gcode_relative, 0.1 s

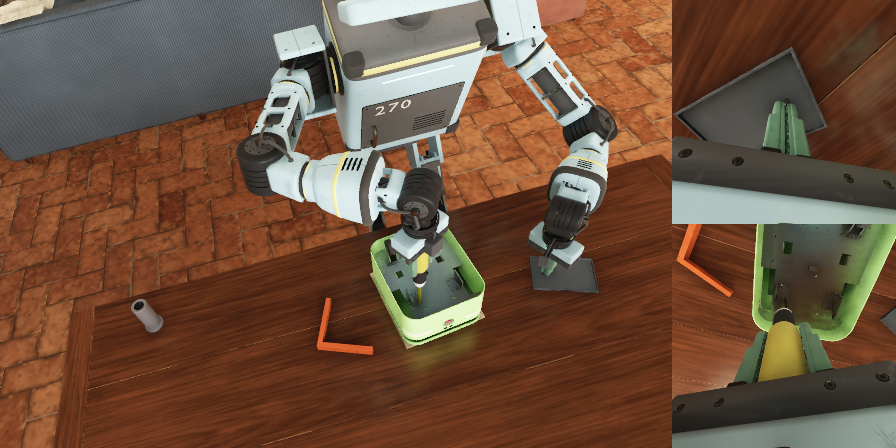R 540 -132 1007, 0 -1 -100, -49 87 0, 36. L 501 209 775, 0 0 -100, -88 -47 0, 2. Base. Camera 1095 -323 1862, -64 5 -77, 23 97 -13

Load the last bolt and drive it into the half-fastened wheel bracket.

T1 G91 G1 X0.0 Y0.0 Z0.0 A0.0 B0.0 C0.0 S25.7
T2 G91 G1 X0.0 Y0.0 Z0.0 A0.0 B0.0 C0.0 S0.0
